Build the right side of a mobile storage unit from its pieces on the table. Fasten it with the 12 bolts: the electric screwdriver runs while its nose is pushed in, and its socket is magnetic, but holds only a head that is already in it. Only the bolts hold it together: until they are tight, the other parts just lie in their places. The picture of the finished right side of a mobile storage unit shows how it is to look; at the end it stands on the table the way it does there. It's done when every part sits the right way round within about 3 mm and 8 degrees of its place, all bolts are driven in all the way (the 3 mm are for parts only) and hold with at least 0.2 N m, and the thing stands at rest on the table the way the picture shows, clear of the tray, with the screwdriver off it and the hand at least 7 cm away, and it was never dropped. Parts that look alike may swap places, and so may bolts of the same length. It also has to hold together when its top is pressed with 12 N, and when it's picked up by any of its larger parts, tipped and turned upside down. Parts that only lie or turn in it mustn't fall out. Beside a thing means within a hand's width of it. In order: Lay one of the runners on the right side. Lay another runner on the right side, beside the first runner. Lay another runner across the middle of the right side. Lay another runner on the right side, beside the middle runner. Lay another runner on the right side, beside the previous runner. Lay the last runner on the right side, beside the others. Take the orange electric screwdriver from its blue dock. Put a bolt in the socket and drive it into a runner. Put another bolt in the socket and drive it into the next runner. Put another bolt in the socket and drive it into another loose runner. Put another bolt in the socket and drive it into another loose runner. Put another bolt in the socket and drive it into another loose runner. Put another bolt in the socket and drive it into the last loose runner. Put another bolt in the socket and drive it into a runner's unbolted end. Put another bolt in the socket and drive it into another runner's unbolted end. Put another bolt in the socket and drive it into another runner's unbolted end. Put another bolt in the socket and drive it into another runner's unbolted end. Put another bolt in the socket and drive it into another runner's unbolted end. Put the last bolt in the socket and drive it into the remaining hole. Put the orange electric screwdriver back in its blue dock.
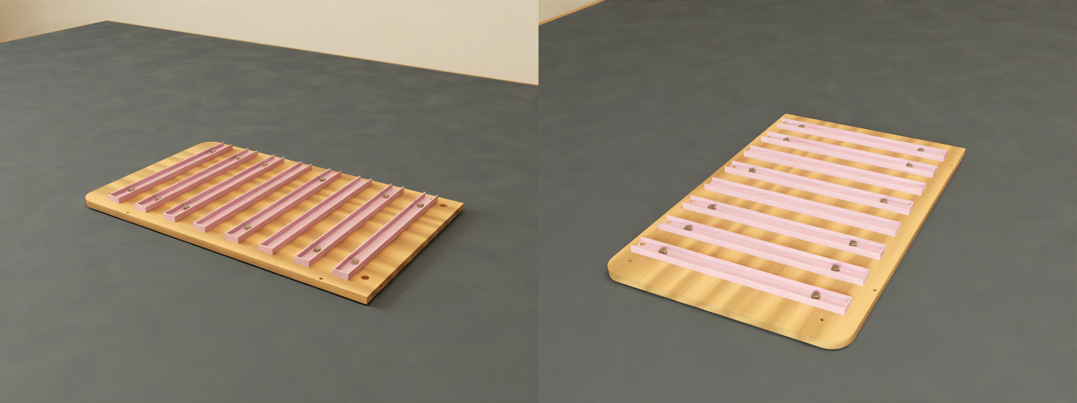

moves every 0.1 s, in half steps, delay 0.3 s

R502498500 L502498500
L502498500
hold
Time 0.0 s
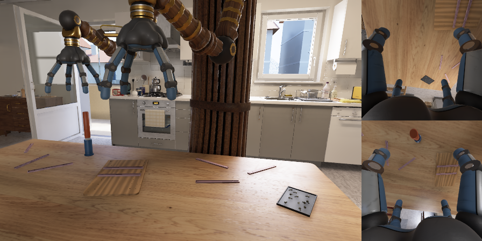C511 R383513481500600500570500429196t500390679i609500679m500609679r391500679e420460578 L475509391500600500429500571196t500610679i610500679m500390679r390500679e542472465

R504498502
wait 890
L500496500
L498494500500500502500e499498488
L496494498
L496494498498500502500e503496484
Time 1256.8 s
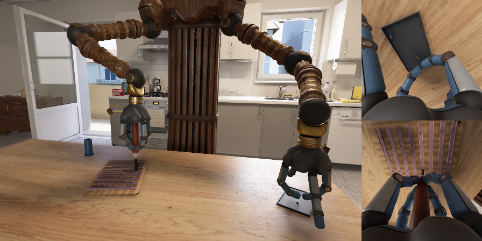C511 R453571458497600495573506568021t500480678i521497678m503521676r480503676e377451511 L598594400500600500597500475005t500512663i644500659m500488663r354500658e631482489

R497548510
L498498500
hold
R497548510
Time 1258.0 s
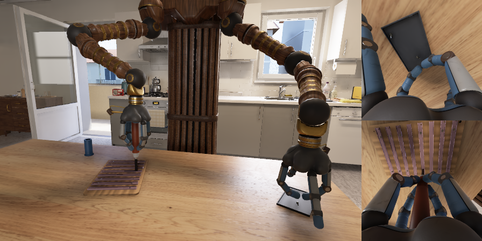C511 R453571458497600495573506568021t500480678i521496678m504521676r481504676e377451511 L598594400500600500597500474005t500512663i644500659m500488663r354500658e631482489

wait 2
R495548512502496498500
R495546510502490498500
R497498506502492500500
R500422500e489448493
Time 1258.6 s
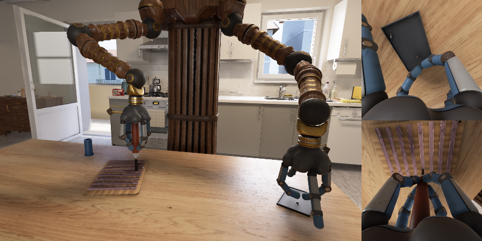C511 R453571458498600495571505570021t500480678i521497678m504521676r481504676e377451511 L598594400500600500597500474005t500512663i644500659m500488663r354500658e631482489

R502396498
R502436504i458502469r537497472
R501482508m498461472
hold
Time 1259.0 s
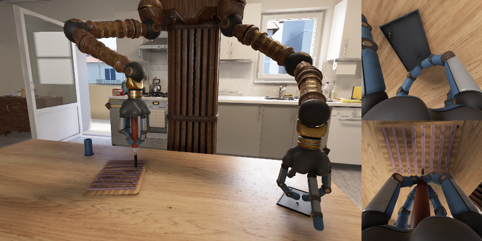C511 R453557457498600495569505572021t500480679i521497678m503521677r480503677e374442510 L598594399500600500597500474005t500512663i644500659m500488663r354500658e632483490

hold
hold
hold
R500498502
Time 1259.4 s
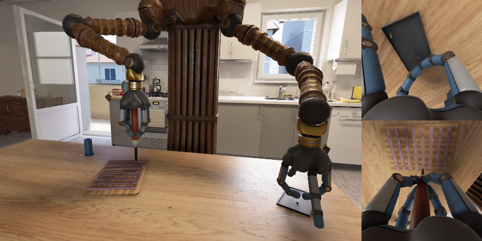C511 R453557458498600495570505572021t500480679i521497678m503521677r480503677e374441511 L598594399500600500597500474005t500512663i644500659m500488663r354500658e633483490

hold
Rr537498473
hold
hold
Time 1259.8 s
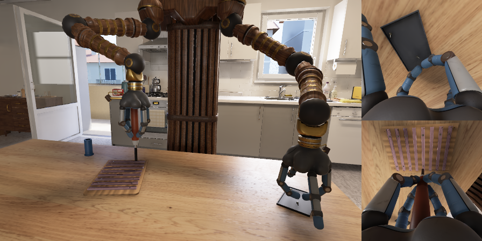C511 R453557458498600496570505572021t500480679i521497678m503521677r480503677e374441510 L598594399500600500597500474005t500512663i644500659m500488663r354500658e633483490

Rt500529480r537498472
hold
hold
hold
hold
hold
hold
Rm498461471
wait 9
Ri458501468
hold
hold
hold
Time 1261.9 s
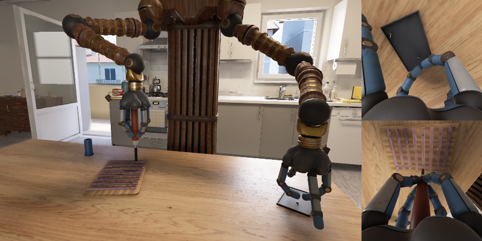C511 R453557458498600496569505572021t500480679i521497678m503521677r480503677e374441510 L598594399500600500597500474005t500512663i644500659m500488663r354500658e633483490

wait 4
L499502506502500498500
L499512512506500499500
L497522514508500499500
L499530514508500497500
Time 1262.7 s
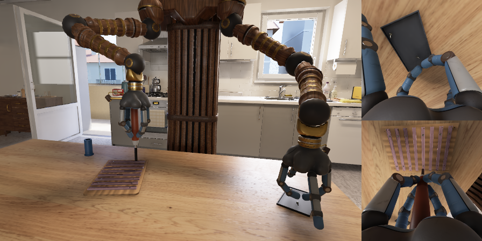C511 R453557458498600496569505572021t500480679i521497678m503521677r481503677e374441510 L598595400500600501597500474005t500512663i644500659m500488663r354500658e632483490

L501530512506500497500
L501522508
L500510504r498500498e477500488
L500506504t500498500i502500498m500502500r501500500
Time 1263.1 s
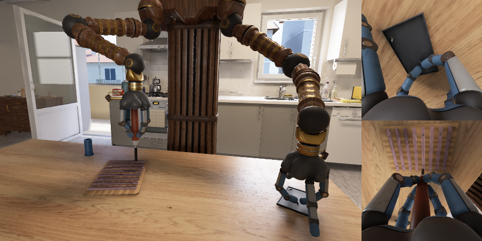C511 R453557458498600496570505572021t500480679i521497678m503521677r481503677e375441510 L598601402501600507597500474005t500512663i644500659m500488663r354500658e627486488

Lt500496501m500504501
Lt500496501
L500504504504500498500t500497501m500504501
Lt500499500i502500498m499501499r499500499
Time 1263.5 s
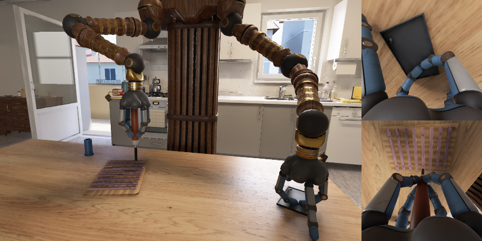C511 R453557458498600495569505572021t500480679i521497678m503521677r481503677e375441510 L598602402501600506597500474000t500509662i644500660m500490662r354500658e626485488

Ri458501469 Lt500499498i499500501m499503497r503500502
Li496500503r505500505
L499504506t500498499i495500504m500504498r507500506
L499502506i495500504r508500507
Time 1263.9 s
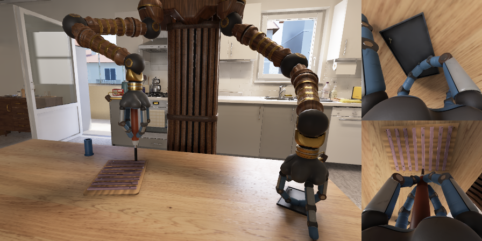C511 R453557458498600495570505572021t500480679i521497678m503521677r481503677e375441510 L598602402502600506597500474000t500507662i643500661m500492662r355500659e626485488

Li493500505
Rt500529481 L501502506r509500507
Lr509500507
Li496500503
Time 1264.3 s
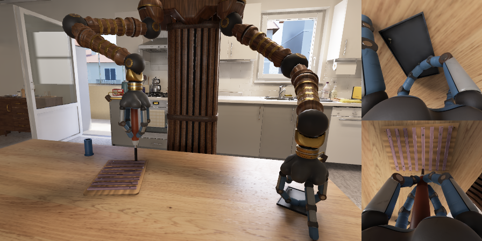C511 R453557458498600495570505572021t500480679i521497678m503521677r481503677e375441510 L598602402501600506597500474000t500507662i637500665m500492662r356500659e626485488

L501500506i496500503r508500506
hold
Li499500500
Li501500499
